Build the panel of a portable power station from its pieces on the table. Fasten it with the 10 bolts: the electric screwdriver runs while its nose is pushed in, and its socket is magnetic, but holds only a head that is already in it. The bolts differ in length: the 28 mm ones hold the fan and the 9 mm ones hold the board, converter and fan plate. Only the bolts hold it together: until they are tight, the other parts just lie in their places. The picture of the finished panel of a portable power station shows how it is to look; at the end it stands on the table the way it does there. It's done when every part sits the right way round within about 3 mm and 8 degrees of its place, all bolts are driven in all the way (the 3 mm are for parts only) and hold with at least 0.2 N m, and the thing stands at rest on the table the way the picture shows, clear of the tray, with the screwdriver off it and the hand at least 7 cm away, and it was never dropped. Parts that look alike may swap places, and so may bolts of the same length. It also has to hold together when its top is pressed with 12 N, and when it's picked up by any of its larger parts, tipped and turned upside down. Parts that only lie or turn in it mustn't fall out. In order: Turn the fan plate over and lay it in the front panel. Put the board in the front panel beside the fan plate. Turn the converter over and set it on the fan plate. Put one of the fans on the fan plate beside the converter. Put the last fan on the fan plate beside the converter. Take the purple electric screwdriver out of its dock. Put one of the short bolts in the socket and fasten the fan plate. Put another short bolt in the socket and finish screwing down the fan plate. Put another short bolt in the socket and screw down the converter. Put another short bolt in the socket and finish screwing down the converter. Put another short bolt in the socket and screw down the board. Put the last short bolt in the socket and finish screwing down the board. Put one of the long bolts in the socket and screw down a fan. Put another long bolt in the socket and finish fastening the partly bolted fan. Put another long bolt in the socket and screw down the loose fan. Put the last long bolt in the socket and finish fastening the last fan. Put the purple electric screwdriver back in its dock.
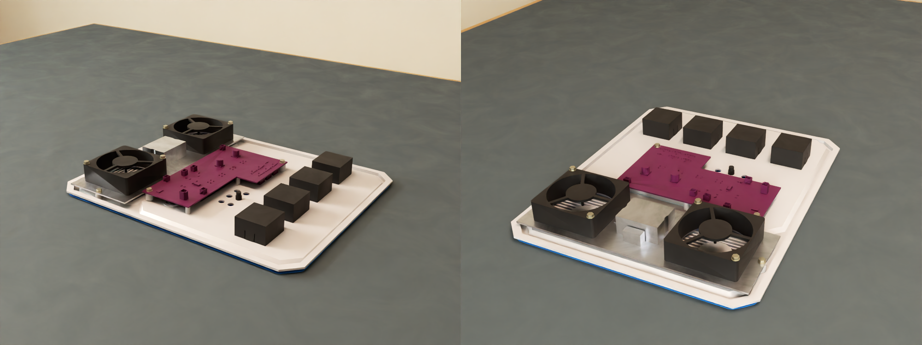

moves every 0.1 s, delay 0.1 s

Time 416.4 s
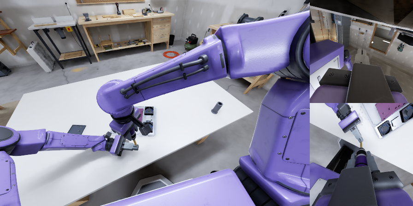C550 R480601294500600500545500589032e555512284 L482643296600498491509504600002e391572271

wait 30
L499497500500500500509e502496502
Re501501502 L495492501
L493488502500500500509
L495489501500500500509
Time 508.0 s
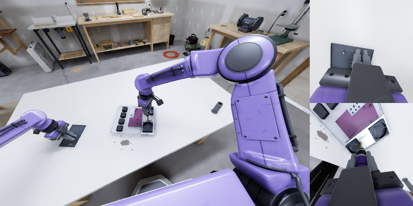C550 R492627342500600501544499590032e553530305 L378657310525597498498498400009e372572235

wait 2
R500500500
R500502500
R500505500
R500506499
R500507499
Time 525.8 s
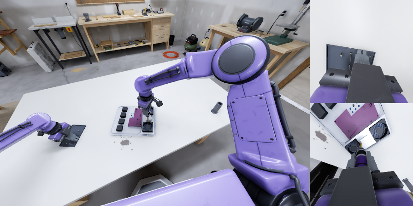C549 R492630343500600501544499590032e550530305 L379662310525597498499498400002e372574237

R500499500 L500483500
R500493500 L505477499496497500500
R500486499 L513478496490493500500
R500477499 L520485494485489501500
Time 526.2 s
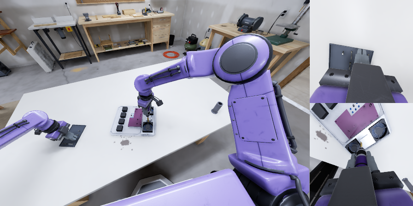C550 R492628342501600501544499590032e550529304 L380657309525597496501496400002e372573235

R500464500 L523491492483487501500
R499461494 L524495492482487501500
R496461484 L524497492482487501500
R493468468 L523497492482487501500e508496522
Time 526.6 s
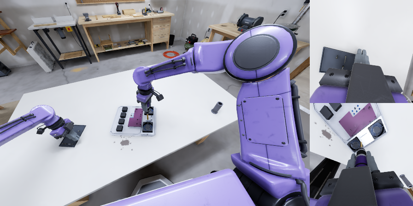C550 R492617341500600501544499590032e553525301 L388653307525595480517476404002e373569240

R489475454 L523498492482487502500
R486481442e501478474 L524497492482487501500
R485483437 L525497492482487501500
R485484436 L525497492483486501500e509498520
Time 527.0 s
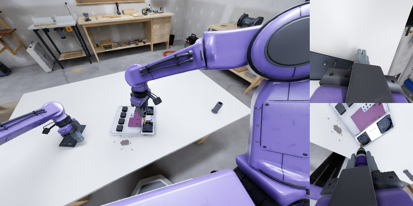C550 R488608325500600501544499590032e554517292 L397652305529589464532456416002e376568248

R485485437499501500500 L525498492483486502500
R485486440 L525498492483487502500
R486487447e501493484 L525497493482487501500
R490490460 L525497494482487501500
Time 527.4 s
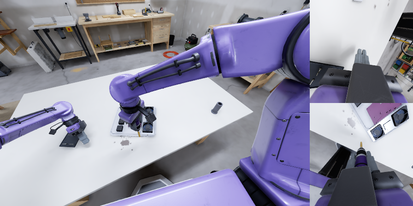C550 R483604303500600501545499590032e553511281 L406652302534580451546441434002e380567255

R494493474e504501500 L525497494482486501500
R497496487 L526496494482487501500
R498498494 L525496494482487501500
L525496494482487501500
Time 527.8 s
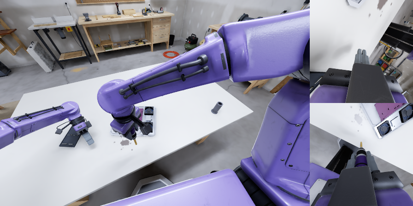C550 R481601294500600500545500589032e554510279 L415650300542569441555429457002e384567261

L525496494483486501500
L526496494483486501500
L526496494483487501500
L525496494482487501500
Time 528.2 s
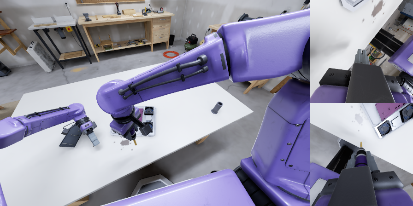C550 R481601294500600500545500589032e554510279 L424648299552556435562423483002e387568266

L525495495482487501500
L525495495482486501500
L526495496482486501500e503507504
L526496496482486502500
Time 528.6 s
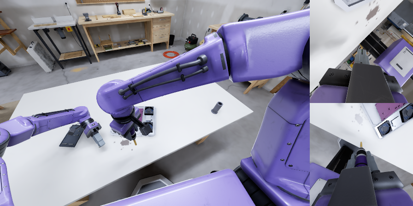C550 R481601294500600500545500589032e554510279 L433647298562542434563423510002e390569269

L525496496483487501500
L525496497483487501500
L525496497483487501500
L526496497482486501500
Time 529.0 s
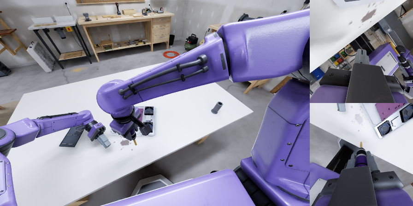C550 R481601294500600500545500589032e554510279 L442645297572529437561429536002e390571270

L526496497482486501500
L525497497482486502500
L525497497483487502500
L525497498483487502500
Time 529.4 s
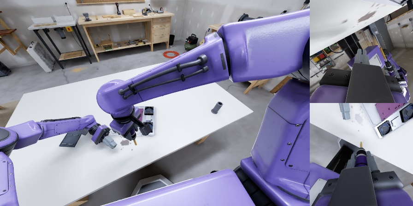C550 R481601294500600500545500589032e554510279 L451644297581517444554441561002e391573271

L525497498483486501500
L525497498482486501500
L525497498482486501500
L525497498482487501500
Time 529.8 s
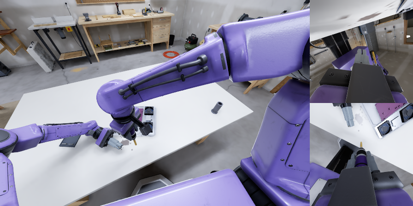C550 R481601294500600500545500589032e554510279 L460644296589508456543457580002e390573270

L525497498483486501500
L525498498483486502500
L525498498483486502500
L527498499482487502500
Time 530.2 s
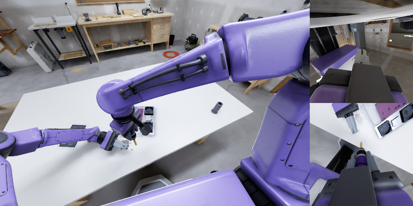C550 R481601294500600500545500589032e554510279 L469643296596501471529477593002e389574269

L529498499483487501500
L528499500484488501500
L525500500487489501500
L518500500491492501500
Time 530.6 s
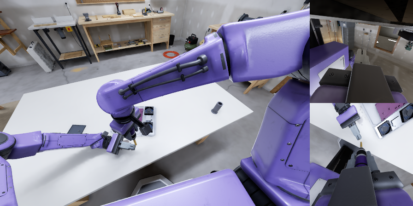C550 R481601294500600500545500589032e554510279 L478643296599498486514497599002e388575268

hold
hold
hold
hold
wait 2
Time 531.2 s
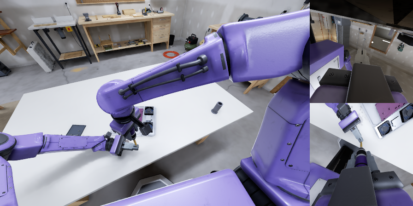C550 R481601294500600500545500589032e554510279 L482643296600498491509503600002e388575268

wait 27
L499497500499500500509
L496492501
L494488502500500500509
L494488502500500500509
L497490501500500500509
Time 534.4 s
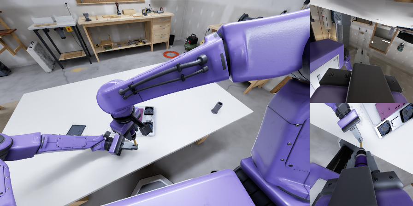C550 R481601294500600500545500589032e554510279 L480641296600498491509504600003e387573267

L499490500500500500509
L501490499500500500509
L500491499
L500492499500501499509
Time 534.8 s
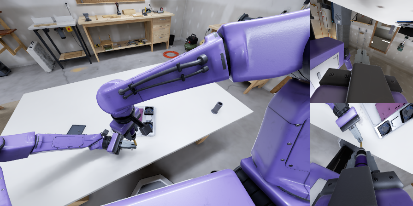C550 R481601294500600500545500589032e554510279 L480638296600498492508504600003e386571265

L500494500
L501497500
R501503500 L501501500
L501504499
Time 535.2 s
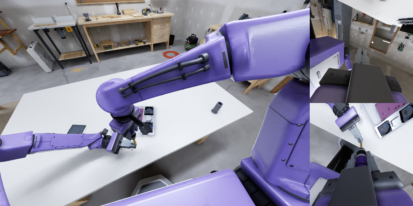C550 R481600294500600500545500589032e554510279 L480636297600498491509504599003e386570265

L503506499
L504506500
L503505500
hold
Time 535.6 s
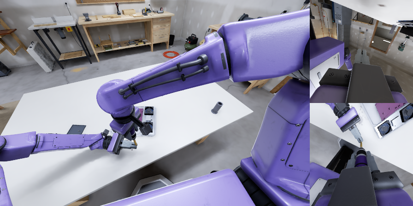C550 R481601294500600500545500589032e554510279 L480638296600497490510504599003e387572266

hold
hold
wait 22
L498499500
L497497500
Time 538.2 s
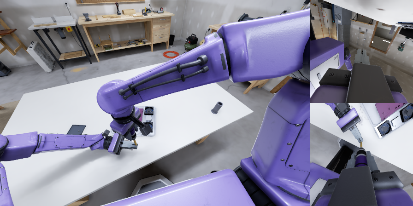C550 R481601294500600500545500589032e554510279 L481639296600497491509504599003e387572267

L497494500
L499493500
L500493500
L500493500
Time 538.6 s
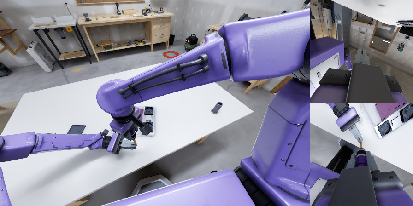C550 R481600294500600500545500589032e554510279 L480637296600498491509504599003e386571266

hold
L500497499501500499509
L501501500
L501504500
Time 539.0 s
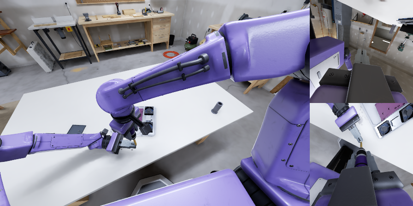C550 R481600294500600500545500589032e554510279 L480636296600498491509503600003e386570265

L504506500
L505507499
hold
hold
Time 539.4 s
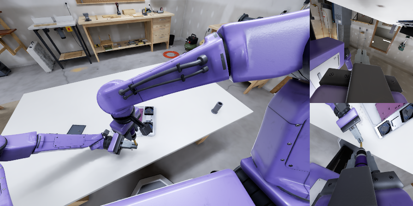C550 R481601294500600500545500589032e554510279 L481638296600497491509503600003e387572266

hold
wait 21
L500498500
L500496500
L500494500
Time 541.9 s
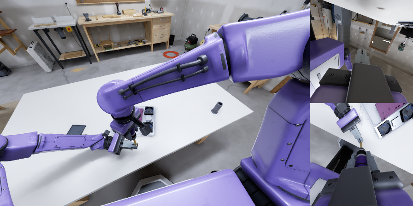C550 R481601294500600500545500589032e554510279 L481638296600497491509503600003e387572266

L500494500
L500494500
L500493500
L500493500
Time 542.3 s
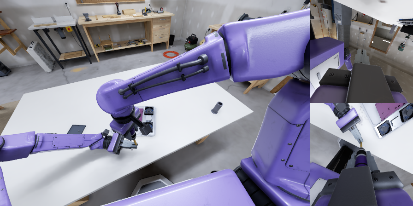C550 R481600294500600500545500589032e554510279 L481637296600498491509503600003e386571266

L501494500
L501496500
L500499500
L500502500500500499509
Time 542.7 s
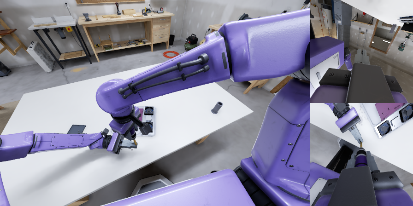C550 R481600294500600500545499590032e554510279 L481635296600498491509503600003e386570265

L500504500
hold
hold
hold
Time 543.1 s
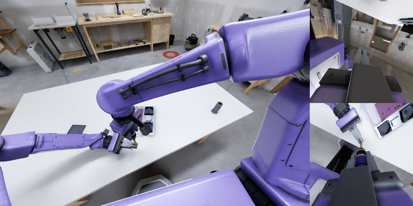C550 R481601294500600500545500589032e554510279 L481637296600497491510503600003e386571266

hold
hold
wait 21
L500500500500500500514
L500500500500500500507
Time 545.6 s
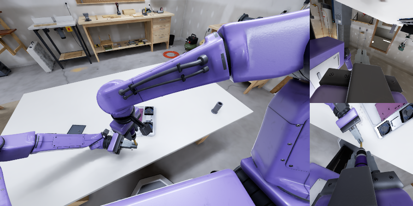C550 R481601294500600500545500589032e554510279 L481637296600497491509503600003e386571266

hold
hold
L500501500
L499502500
L497504500
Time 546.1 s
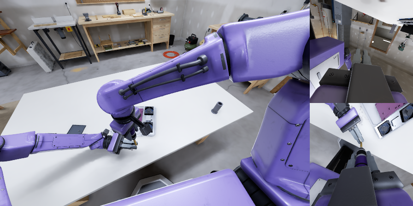C550 R481601294500600500545500589032e554510279 L481637296600497491509503600009e386571266

L491504500
R500499502 L485503501
R500501509 L477501502501500500500
R500503520 L473500503503502500500
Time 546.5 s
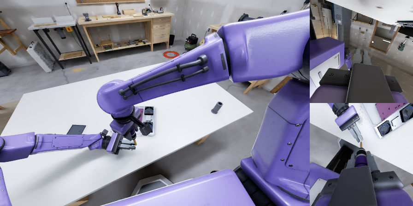C550 R481601294500600500545500589032e554510279 L478638297600497491509503600009e386571265

R500507536 L470501504508507500500
R500509549 L471501504514511499500
R501511559 L474502504517513498500
R501511562 L477502504518514498500
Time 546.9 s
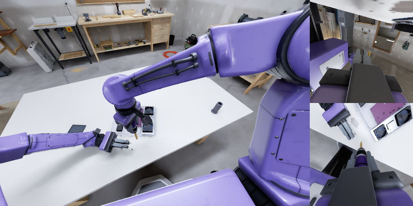C550 R481603305500600500545500590032e552513285 L468638298599498484515495599009e385571263

R501511563 L478502504518514498500
R500511563e493525530 L478501505519514499500
R500511564 L478502504518514498500
R500512564 L478502505518514499500
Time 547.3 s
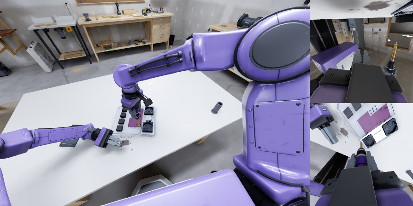C550 R480607327500600500545500590032e549520295 L460638299595502468531473591009e386572265

R500512564 L477503505518514498500
R500512564 L477502505518514499500
R500511563 L477502505518514498500
R500511561 L477502505518514499500
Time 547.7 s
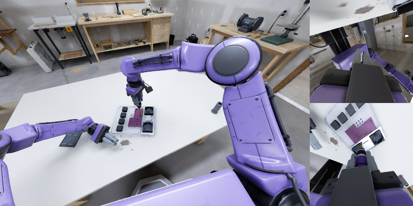C550 R480612349501600499545500590032e544532304 L452639300588509454545453576009e388573268

R500513552 L477502506518515498500
R499515540 L476503505518514499500
R499518524 L477503506518514498500
R499517511 L477503505519514498500
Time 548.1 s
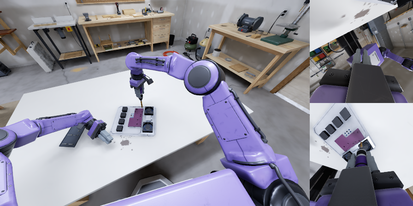C550 R480617368500600499545500590032e537547311 L444640302579519442555438555009e390573270

R499511503 L477503505519514498500
R500504500 L476503505518514499500
R500500499 L476504506518514499500
L476504507518514499500
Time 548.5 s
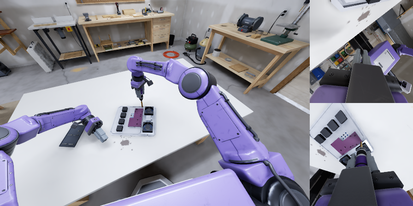C550 R480622371500600500545500590032e535551312 L435641304570532436561427530009e391572271

L476504507518514499500
L476504507518514499500
L476504508518514499500
L476503508519514498500
